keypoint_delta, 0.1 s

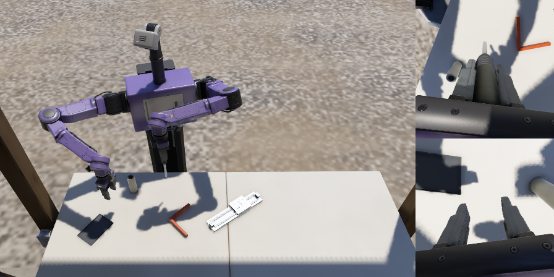R -490 1335 1010, 0 100 0, 28 0 96, 50. L -227 1178 1104, -1 100 0, 37 0 -93, 29. Base. Camera 1486, -1 70 72, 100 2 0

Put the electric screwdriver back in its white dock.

R500500500 L500499500489501527510501473 B500500500
